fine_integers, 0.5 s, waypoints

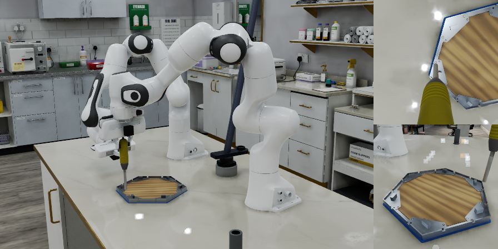R 429 -213 105, -21 94 -26, 98 21 0, 2. L 511 45 230, 1 -1 -100, -96 -27 0, 34. Camera 1062 1658 707, -45 -86 -23, -89 46 -2
42895,-21260,10544,-12142,-15147,-9364,166,51119,4506,22979,24941,-19011,191,3360

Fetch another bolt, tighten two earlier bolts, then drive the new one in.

42890,-21248,10550,-12139,-15148,-9364,28,49692,6996,23142,24307,-19816,207,2711
